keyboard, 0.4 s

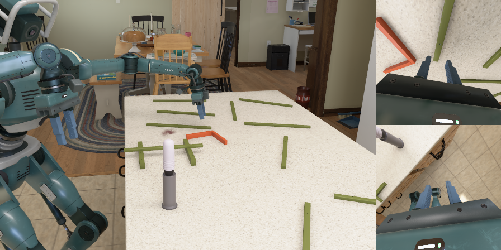R -307 359 901, 16 99 -6, -35 0 -94, 36. L 68 554 1668, 19 98 4, 18 -7 98, 36. Base. Camera 622, 0 34 94, 100 0 0

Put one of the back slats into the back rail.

L> d1 f10 q1
